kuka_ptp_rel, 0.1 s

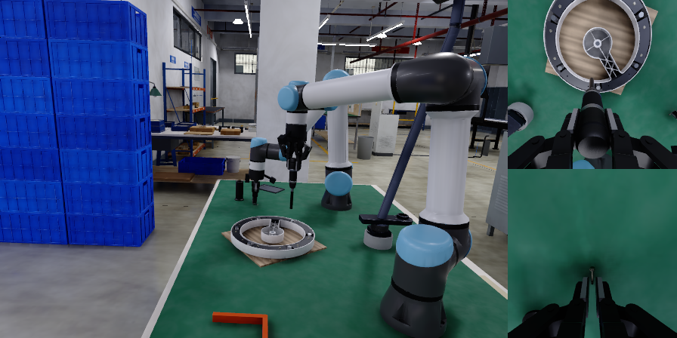R joints -14 6 137 145 89 -16, 469 -384 35, 4 0 -100, -2 100 0, 8. L joints 46 5 94 99 90 -84, 326 -50 287, 0 -1 -100, 77 -64 1, 29. Camera 462 1150 542, 1 -97 -23, -100 -2 3

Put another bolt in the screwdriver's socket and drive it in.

R: PTP_REL {A1 0.00, A2 0.30, A3 0.15, A4 0.46, A5 0.00, A6 0.00}
R: GRIP(9.0)
L: GRIP(0.1)
